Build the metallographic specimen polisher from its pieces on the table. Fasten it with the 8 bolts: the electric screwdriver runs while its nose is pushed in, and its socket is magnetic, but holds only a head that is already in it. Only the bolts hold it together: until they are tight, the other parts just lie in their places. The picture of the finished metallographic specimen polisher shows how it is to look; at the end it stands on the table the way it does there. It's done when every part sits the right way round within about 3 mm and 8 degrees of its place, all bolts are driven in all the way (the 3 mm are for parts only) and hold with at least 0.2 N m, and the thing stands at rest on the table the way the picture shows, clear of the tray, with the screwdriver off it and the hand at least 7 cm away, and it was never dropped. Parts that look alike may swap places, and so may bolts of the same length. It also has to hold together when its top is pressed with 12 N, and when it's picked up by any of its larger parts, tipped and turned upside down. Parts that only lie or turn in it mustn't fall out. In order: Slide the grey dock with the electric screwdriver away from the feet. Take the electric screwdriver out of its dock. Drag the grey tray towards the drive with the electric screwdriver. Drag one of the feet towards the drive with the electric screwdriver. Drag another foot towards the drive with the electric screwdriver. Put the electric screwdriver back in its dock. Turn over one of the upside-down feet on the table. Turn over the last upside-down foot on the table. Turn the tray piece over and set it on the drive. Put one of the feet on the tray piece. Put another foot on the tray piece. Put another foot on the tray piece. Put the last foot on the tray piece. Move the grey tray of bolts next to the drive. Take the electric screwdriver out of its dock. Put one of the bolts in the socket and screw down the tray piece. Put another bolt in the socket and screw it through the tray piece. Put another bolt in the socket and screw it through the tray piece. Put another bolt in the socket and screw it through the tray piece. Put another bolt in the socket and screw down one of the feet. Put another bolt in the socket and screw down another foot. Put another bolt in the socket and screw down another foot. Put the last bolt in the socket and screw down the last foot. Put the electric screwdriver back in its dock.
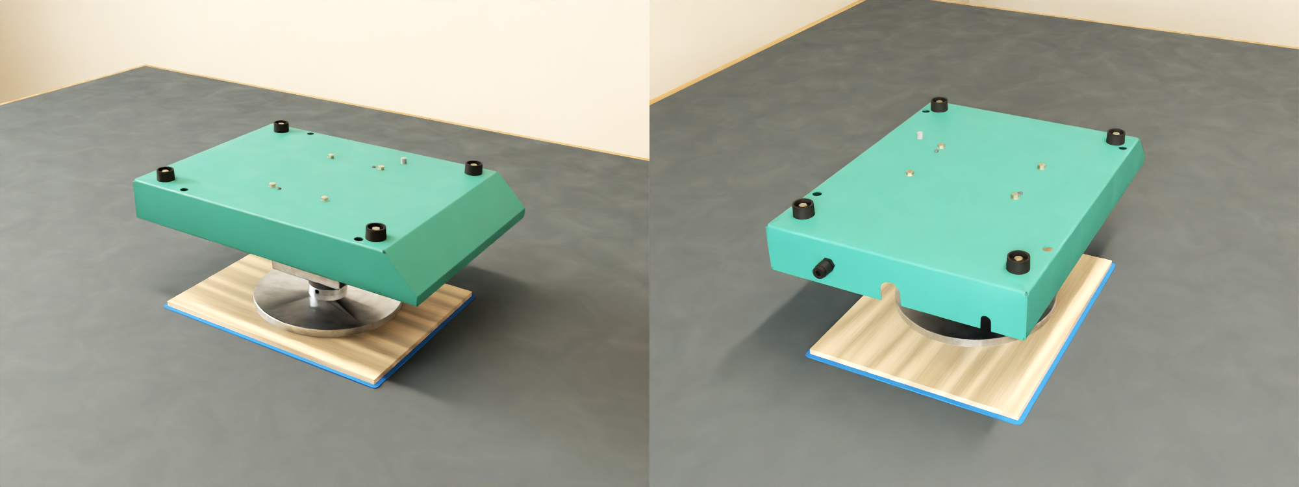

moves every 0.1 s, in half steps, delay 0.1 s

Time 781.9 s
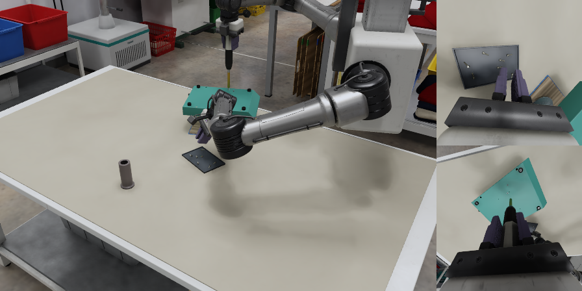C532 R515643657506599509583500444028e578604699 L485708588459591507455473585012e509653503

R504500511 L481508513522418454500
R499498504 L479508514522414460500
L476512510520410467500
R500498500 L474512509517408475500
L474512509515406482500
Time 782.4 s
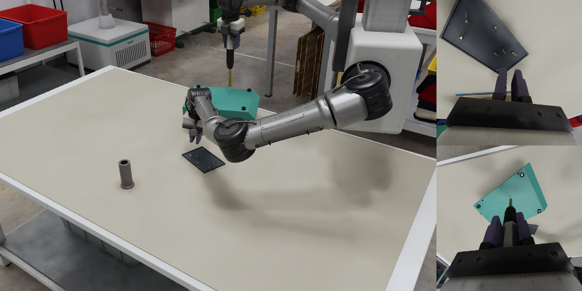C532 R516644659506599509583500444028e581605700 L479710591491599509403489521012e512660510

L477512508512410487500
L478510503511420494500e506514506
L481512500509432497500
L484520497508450497500
L492528496504468499500
